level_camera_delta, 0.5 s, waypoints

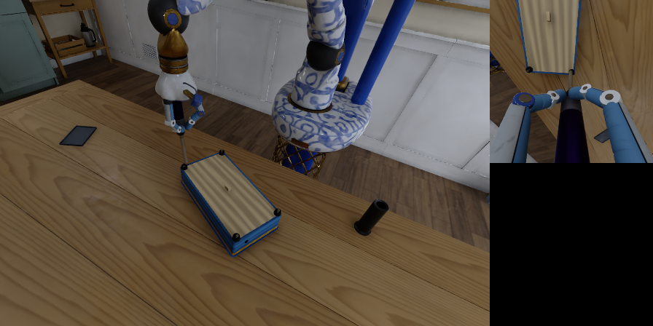R -135 358 510, -1 100 0, -99 -1 -17, 22, tips 0 -17 143, 14 -4 140, -17 19 144. Base. Camera 577, 6 68 73, 100 -9 0

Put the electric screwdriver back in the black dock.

R675483453503494501485t500513493i483501492m522478485 B500500500
